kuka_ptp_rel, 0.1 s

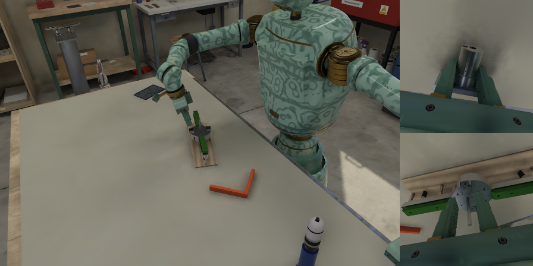R joints 95 20 -87 77 -118 113 39, 523 -74 123, -25 9 -96, -31 -95 -1, 27. L joints 88 86 -108 56 -100 82 -58, 316 725 18, -11 1 -99, -4 -100 0, 29. Torso joints 247. Base. Camera 910 883 779, -34 -75 -57, -89 44 -5

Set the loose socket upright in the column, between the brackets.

R: PTP_REL {A1 -0.05, A2 0.25, A3 0.20, A4 0.39, A5 0.03, A6 -0.12, A7 0.16}
L: PTP_REL {A1 0.11, A2 0.13, A3 0.06, A4 0.25, A5 -0.21, A6 0.10, A7 0.12}
L: GRIP(0.5)
